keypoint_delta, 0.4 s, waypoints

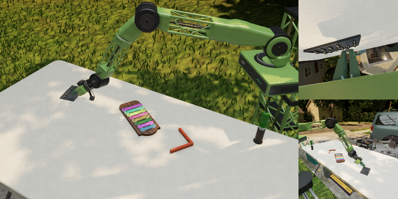R -464 1093 1557, -77 58 26, -33 -1 -94, 8. Base. Camera 1123, 1 59 81, 100 -1 0

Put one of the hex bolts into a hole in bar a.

R553446479524538471528534485 B500500500
